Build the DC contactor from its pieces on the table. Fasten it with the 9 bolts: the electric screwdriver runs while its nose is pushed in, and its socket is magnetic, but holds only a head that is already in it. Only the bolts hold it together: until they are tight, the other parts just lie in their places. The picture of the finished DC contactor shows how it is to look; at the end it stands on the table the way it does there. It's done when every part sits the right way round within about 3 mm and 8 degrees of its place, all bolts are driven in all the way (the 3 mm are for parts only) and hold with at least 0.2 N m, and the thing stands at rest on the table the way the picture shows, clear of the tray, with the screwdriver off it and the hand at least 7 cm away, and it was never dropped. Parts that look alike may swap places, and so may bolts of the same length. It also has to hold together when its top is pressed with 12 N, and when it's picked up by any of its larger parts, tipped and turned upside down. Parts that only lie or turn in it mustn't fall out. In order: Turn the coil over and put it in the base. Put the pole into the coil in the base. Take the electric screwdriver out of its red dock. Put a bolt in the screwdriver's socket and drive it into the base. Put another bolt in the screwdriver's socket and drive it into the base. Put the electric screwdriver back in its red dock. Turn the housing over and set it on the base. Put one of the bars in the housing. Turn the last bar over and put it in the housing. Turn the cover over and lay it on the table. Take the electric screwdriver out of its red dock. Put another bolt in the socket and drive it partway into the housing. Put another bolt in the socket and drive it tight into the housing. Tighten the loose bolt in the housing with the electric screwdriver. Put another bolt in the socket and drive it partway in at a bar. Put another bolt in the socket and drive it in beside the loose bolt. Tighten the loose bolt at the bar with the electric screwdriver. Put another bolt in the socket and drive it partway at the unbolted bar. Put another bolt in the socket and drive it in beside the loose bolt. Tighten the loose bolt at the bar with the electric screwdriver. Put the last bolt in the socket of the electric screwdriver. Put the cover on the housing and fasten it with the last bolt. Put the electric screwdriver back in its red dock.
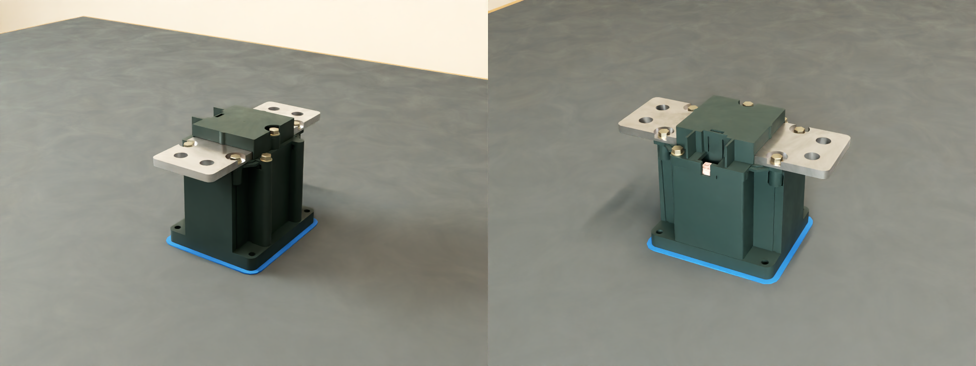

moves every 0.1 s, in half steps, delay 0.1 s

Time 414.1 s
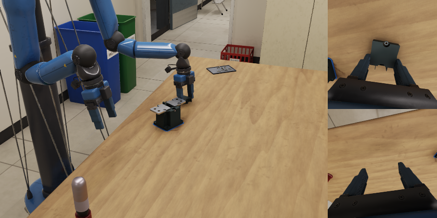C528 R448646502523597491536500593077e371616548 L521681616509599492573499569059e440615638

L500508500
L500506500
L500506500
L500500500500500500500
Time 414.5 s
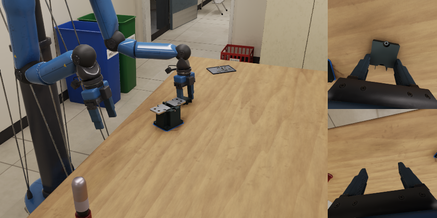C528 R448646502523597491536500593077e371616548 L522682616508599492573500569059e440615638

hold
hold
hold
hold
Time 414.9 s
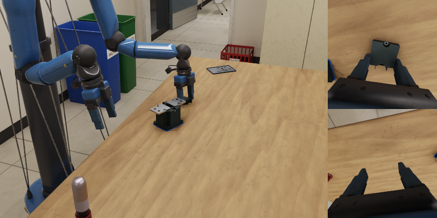C528 R448646502523597491536500593077e371616548 L522682616508599492573500569059e440615638

hold
hold
L500500500499500498516
hold
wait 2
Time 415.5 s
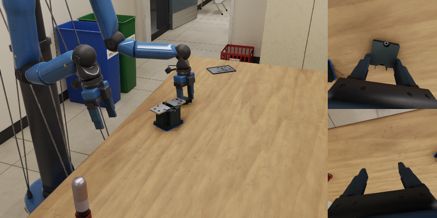C528 R448646502523597491536500593077e371616548 L522682616509599492573499569059e440615638

hold
hold
hold
L500488500
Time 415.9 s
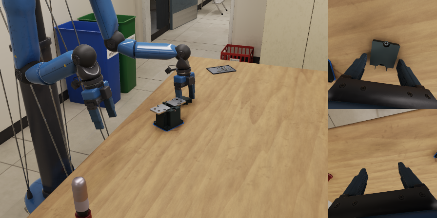C528 R448646502523597491536500593077e371616548 L522682616509599492573499569075e440615638

L500474500
L498454501
L498440501
L498444501
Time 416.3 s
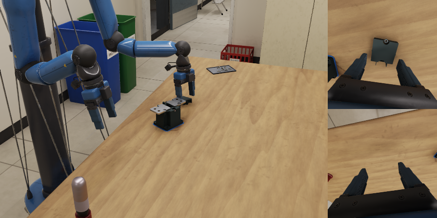C528 R448646502523597491536500593077e371616548 L521677616509599492573499569075e439615638

L500460500
L500478500
hold
hold
